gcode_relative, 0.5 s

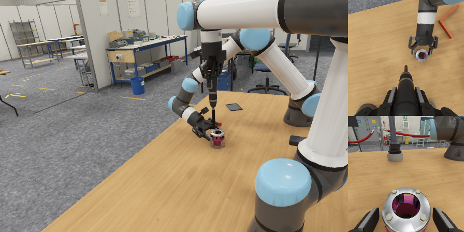R 392 -22 51, -89 21 -41, 23 97 0, 85. L 363 78 342, 0 -1 -100, -24 -97 1, 31. Camera 34 938 586, 48 -79 -38, -87 -49 -8

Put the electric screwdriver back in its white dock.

T1 G91 G1 X43.5 Y-11.2 Z21.1
T2 G91 G1 X3.0 Y112.8 Z13.4 A-0.1 B0.1 C2.7 S1.0
